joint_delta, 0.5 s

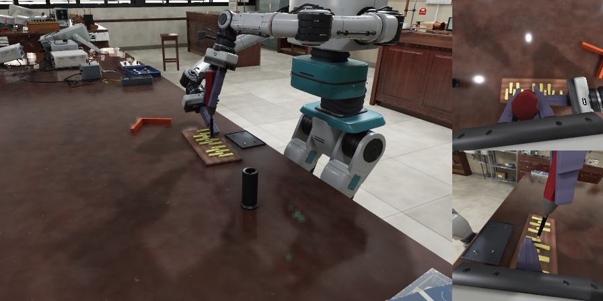R joints 59 37 -78 77 -57 53 -79, 498 -34 45, -5 81 -58, 100 6 0, 0. L joints 93 11 -91 87 -105 87 -99, 535 4 169, 32 3 -95, 9 -100 0, 33. Torso joints 335. Base. Camera 973 1037 489, -40 -82 -40, -90 44 0

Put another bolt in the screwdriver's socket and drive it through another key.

R498499500497499498498500 L498500499501498498501467 B500500500
